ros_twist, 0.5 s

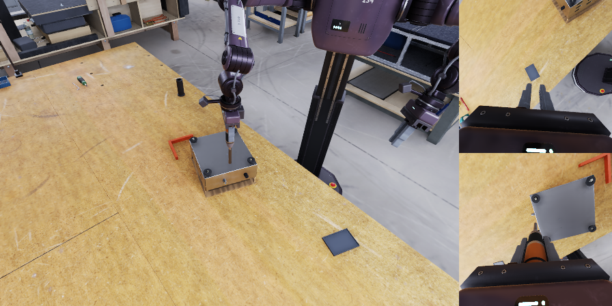R 588 -299 1088, 0 0 -100, -86 -51 0, 32. L 520 215 1173, 30 -30 -91, -95 -16 -26, 15. Base. Camera 1301 -23 1748, -66 -26 -70, -37 93 0

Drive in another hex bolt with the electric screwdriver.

right_twist: {linear: {x: 0.040, y: -0.106, z: -0.040}, angular: {x: 0.00, y: 0.00, z: 0.00}}
right_gripper: {position: 0.000}
left_twist: {linear: {x: 0.000, y: -0.001, z: 0.000}, angular: {x: 0.00, y: 0.00, z: 0.00}}
left_gripper: {position: 0.015}
cmd_vel: {linear: {x: 0.000, y: 0.000}, angular: {z: 0.000}}
